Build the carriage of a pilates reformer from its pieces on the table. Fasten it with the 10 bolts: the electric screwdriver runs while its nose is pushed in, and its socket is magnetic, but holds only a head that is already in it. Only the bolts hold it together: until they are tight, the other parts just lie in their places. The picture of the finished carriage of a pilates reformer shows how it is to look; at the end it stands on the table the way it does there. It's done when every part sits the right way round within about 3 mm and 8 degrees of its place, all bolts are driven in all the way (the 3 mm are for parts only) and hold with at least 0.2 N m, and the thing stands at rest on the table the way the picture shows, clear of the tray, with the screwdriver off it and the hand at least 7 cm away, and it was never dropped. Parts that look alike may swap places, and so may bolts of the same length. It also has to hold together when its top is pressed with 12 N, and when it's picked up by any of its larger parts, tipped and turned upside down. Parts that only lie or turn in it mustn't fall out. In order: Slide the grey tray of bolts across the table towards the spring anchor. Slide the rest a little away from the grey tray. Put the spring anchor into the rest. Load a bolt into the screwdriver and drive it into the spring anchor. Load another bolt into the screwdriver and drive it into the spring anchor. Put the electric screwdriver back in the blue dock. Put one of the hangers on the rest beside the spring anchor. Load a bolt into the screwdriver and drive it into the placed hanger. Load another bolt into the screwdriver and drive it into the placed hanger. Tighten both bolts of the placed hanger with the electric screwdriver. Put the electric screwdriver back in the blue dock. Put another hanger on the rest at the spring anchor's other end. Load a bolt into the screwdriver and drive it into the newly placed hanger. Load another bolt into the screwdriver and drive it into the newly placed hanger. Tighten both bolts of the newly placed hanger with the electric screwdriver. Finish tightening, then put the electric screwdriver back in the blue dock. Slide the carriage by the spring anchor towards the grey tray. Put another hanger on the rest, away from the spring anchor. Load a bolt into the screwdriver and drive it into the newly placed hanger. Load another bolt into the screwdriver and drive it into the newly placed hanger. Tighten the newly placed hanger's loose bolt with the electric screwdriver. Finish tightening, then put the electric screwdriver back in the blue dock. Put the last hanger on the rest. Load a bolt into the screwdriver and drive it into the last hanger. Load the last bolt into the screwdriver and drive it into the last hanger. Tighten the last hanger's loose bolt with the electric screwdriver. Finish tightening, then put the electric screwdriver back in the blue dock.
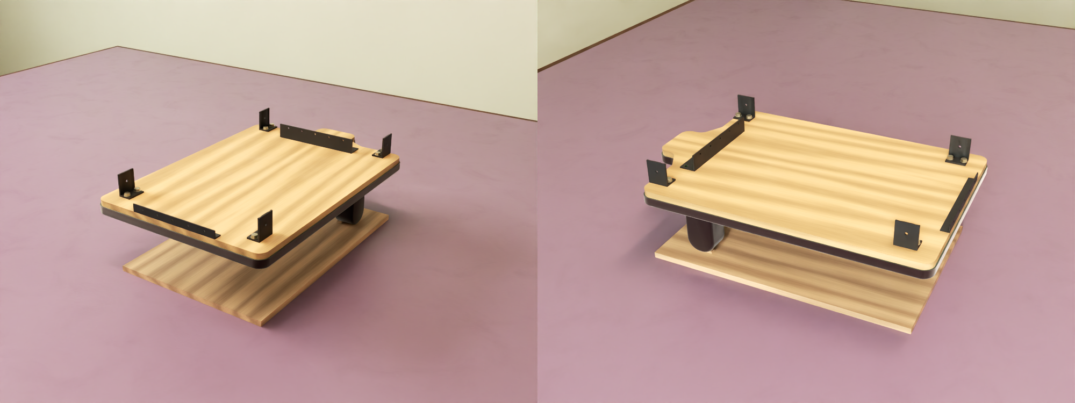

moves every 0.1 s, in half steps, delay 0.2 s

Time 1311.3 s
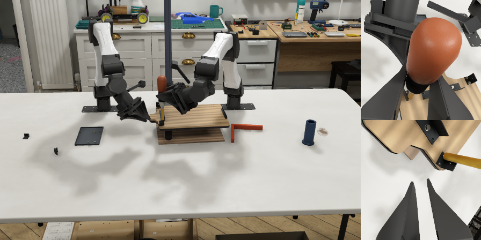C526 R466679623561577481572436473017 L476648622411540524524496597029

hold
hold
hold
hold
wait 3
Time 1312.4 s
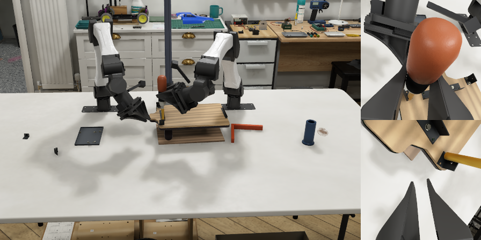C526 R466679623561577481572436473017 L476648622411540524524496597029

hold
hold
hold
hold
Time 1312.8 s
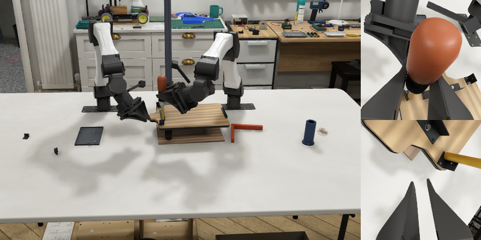C526 R466679623561577481572436473017 L476648622411540524524496597029

hold
hold
hold
hold
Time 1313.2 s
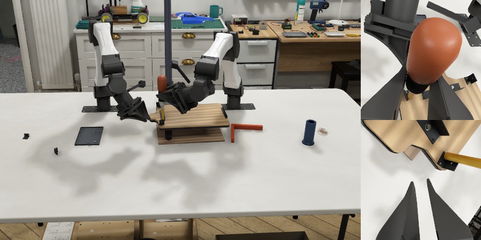C526 R466679623561577481572436473017 L476648622411540524524496597029

hold
hold
hold
hold
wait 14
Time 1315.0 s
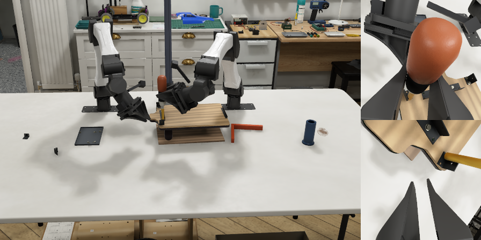C526 R466679623561577481572436473017 L476648622411540524524496597029

hold
hold
L502440511486504515500
hold
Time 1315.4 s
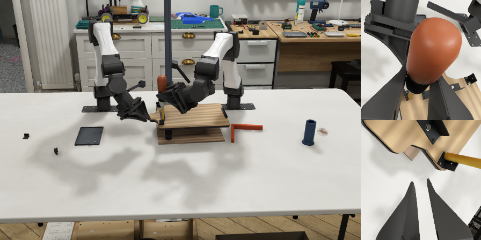C526 R466679623561577481572436473017 L476648622411540524524496597029

hold
hold
hold
hold
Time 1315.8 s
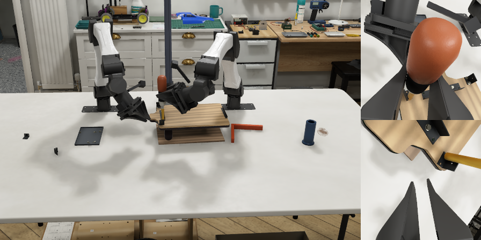C526 R466679623561577481572436473017 L477648622411540524524496597029

hold
hold
hold
hold
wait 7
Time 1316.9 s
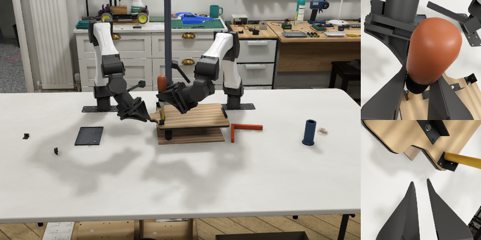C526 R466679623561577481572436473017 L477648622411540524524496597029

hold
hold
hold
hold
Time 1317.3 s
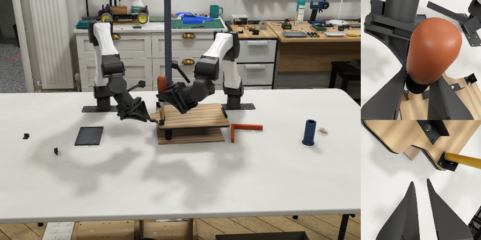C526 R466679623561577481572436473017 L477648622411540524524496597029

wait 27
R503486501489500502500 L500442512485502514500
R509478507489504502500 L504446514482502513500
R517458518485508502503 L505448516480502514500
R529434529479512501500 L506450518478502513500
R541412545474516499496 L506450518
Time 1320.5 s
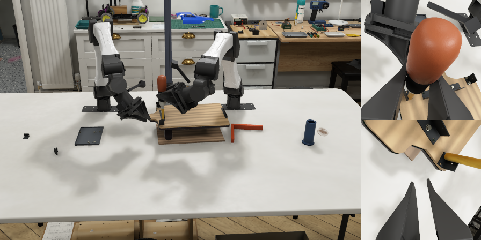C526 R466678624561577480572436473017 L477648622411540523524496597029

R549396559468522498500
R553402571469530495500 L505446516483502515500
R553420578475538494496 L503442517484504516500
R552460576488546495500 L504438519485504518500
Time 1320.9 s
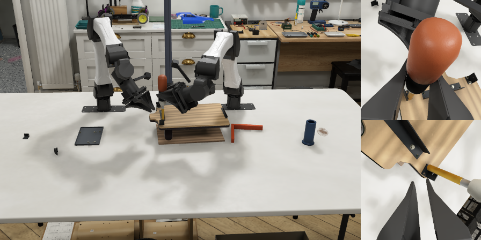C526 R472668630561574472571433478015 L477648622411540523524498597029

R550506568499552498500
R545558557509554507497 L503438517
R538604545513554518500
R526620529513552522500
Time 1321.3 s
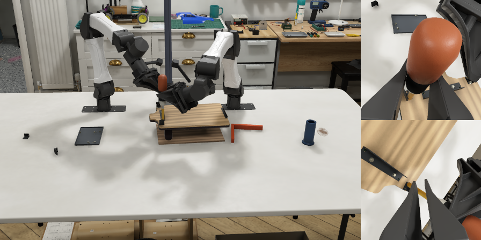C526 R483659648559569459567429477006 L477648622411540522524499597029

R518616515510546524500
R509602504506538522500
R502576496503528517500
R501550490499520510504
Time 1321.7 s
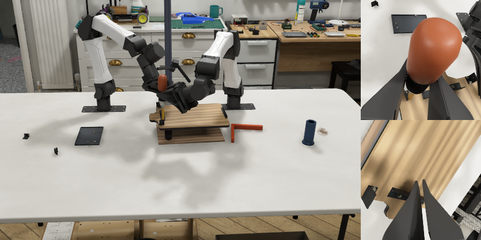C526 R488675657543579457570440461006 L477648623411540522524499597029

R502532487499514505504
R498532489500512507497 L503436517
R496536493501510509500 L504434519485504518500
R492536498502508511500 L505426520483504519500
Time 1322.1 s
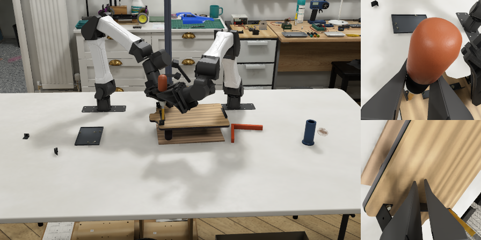C526 R489680657537581455570444456010 L477648623411540522524499597029

R490540499502506511500 L506414526480504521500
R488540500 L508400530476504521500
R488538500504504511500 L510388536471504522500
R492528498502504508500 L511378538471504522500
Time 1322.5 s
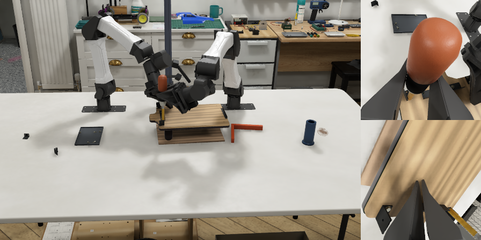C526 R489681656536581454569444454004 L477648623411540522524500597029

R498508497498506501500 L510384536471504522500
R501490495495506496500 L508406530
R503478493493506492500
R503474493492504491500
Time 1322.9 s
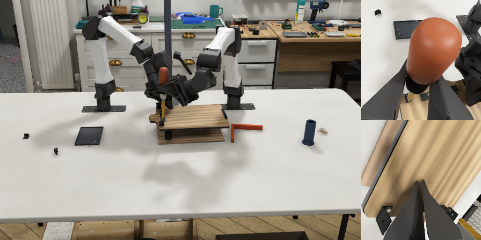C526 R489681656535582454569444454004 L478640625410539519524507597029

R502474496492504491500 L503446517488504514500
R502478496
hold
hold
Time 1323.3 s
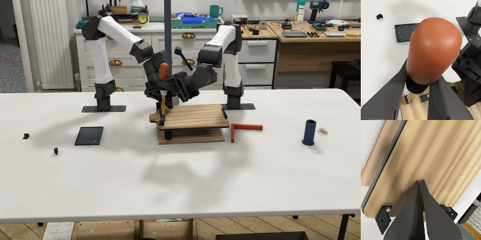C526 R489680656536581453568443454005 L478638626410539519524509597029

R502486496
hold
hold
hold
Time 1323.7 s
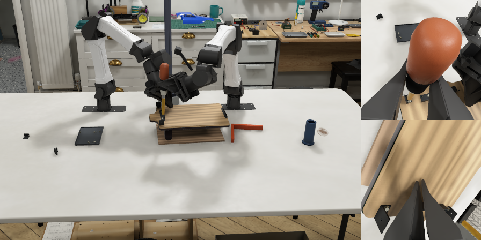C526 R489679656536580453568443455005 L478638626410539519524509597029

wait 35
R502482496 L505442520
R501468495495500491500 L513434530489504516500
R495456487 L522420545486506520500
R480444475492502491500 L531400568483506522500
R458436457490504492500 L539380589477508523500
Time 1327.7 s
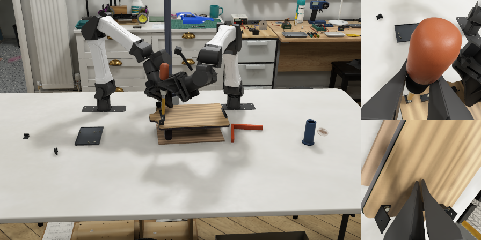C526 R489679656536580453568442455005 L478638626410539518524509597029

R428436438489510497500 L546366610471508526500
R402442425489512502504 L553360624469508526500
R381456422493512509500 L558370640469510526500
R368472427497510514500 L561384645470510525500
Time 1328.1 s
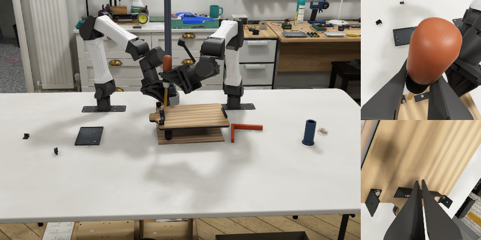C526 R482674649535577448564439453005 L482628635409537516524518595029

R360488441502510520500 L560402648472510524500
R355504456509508523503 L557422643474510523500
R353524471519506524500 L549438629477508520500
R353542483526506524500 L539452609481508518500
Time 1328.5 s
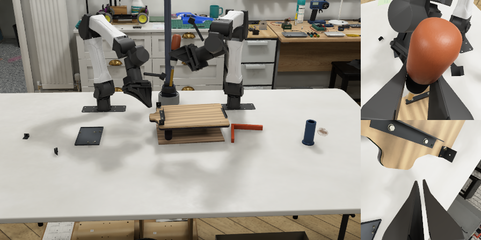C526 R462672635523578442561442446010 L490615653407534512524534591029

R354552493534504522500 L531464584484508516500
R357566506539504519500 L522472561
R360578518548502514500 L517476544494508513500
R365580531551502507503
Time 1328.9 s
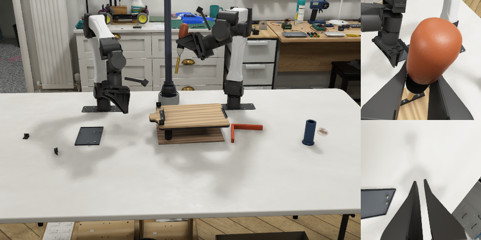C526 R438677629507585448560455434010 L495610667406532510524543587029

R380580545554502501500 L512478528
R400576555553500494500 L513478525
R429568553548498490500 L512478523497506514500
R456556547540494488500
